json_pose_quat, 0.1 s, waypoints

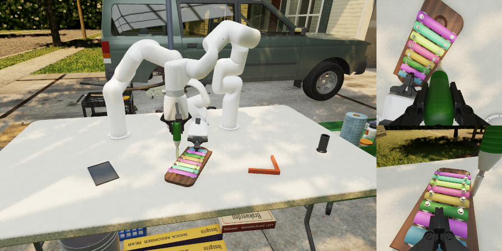R 342 67 805, 90 -27 -33, -29 -96 0, 0. L 397 -37 936, 2 2 -100, 0 -100 -2, 35. Camera 1308 -144 1360, -90 16 -41, 17 99 0
{"right": {"position": [0.342, 0.067, 0.805], "rotation": [0.082, 0.808, -0.119, 0.571], "gripper": 0.000}, "left": {"position": [0.397, -0.037, 0.936], "rotation": [0.008, -1.000, 0.001, -0.010], "gripper": 0.035}}

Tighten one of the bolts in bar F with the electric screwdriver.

{"right": {"position": [0.341, 0.067, 0.800], "rotation": [0.084, 0.811, -0.115, 0.567]}, "left": {"position": [0.396, -0.039, 0.944], "rotation": [0.004, -1.000, 0.001, -0.010], "gripper": 0.000}}
